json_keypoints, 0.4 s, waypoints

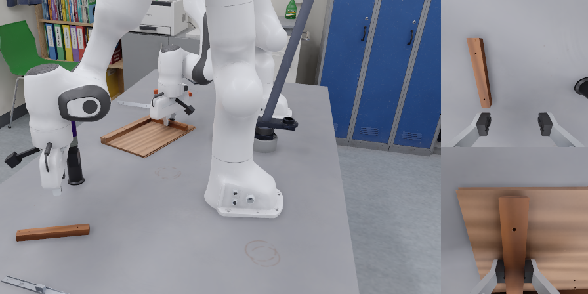R 373 -68 28, 1 2 -100, 33 94 2, 21. L 455 561 105, 0 0 -100, 40 -92 0, 60. Camera -71 1325 632, 15 -89 -44, -98 -19 5
{"right": {"points": [371.5, -71.0, 148.0, 365.9, -87.9, 27.6, 379.6, -48.8, 28.6]}, "left": {"points": [455.0, 561.6, 224.9, 471.0, 524.4, 105.0, 438.9, 598.1, 104.8]}}

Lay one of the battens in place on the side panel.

{"right": {"points": [372.9, -71.0, 181.0, 371.3, -77.7, 60.8, 377.1, -58.6, 61.3]}, "left": {"points": [455.1, 561.6, 224.9, 471.1, 524.4, 105.0, 439.0, 598.2, 104.9]}}
